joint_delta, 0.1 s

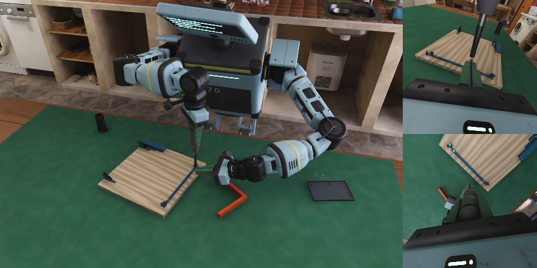R joints 135 10 -85 83 -79 100 -58, 512 -2 239, 2 -3 -100, -75 -67 0, 35. L joints 96 41 -84 97 -37 33 -83, 511 12 80, 0 -96 -28, -100 0 -2, 2. Torso joints 340. Base. Camera 1317 261 889, -76 -23 -60, -27 96 -1

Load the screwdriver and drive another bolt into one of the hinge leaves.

R495500497503496495507490 L501502500502500500501499
